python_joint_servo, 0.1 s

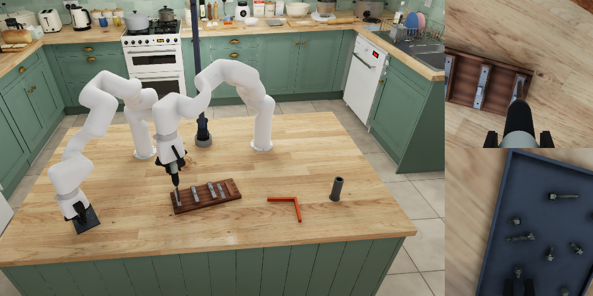R joints 15 34 -40 113 33 44 89, 553 -526 38, 1 1 -100, -73 68 0, 8. L joints 54 34 -13 67 7 81 70, 504 -114 251, 0 1 -100, 49 -87 -1, 34. Camera 1444 44 1028, -80 4 -60, 7 100 -3
right.servo_j([0.262, 0.595, -0.693, 1.979, 0.571, 0.762, 1.550])
right.gripper.move(0.008)
left.servo_j([0.938, 0.587, -0.233, 1.175, 0.121, 1.407, 1.229])
left.gripper.move(0.034)

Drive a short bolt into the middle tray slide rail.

right.gripper.move(0.009)
left.servo_j([0.939, 0.589, -0.232, 1.187, 0.121, 1.392, 1.229])
left.gripper.move(0.000)
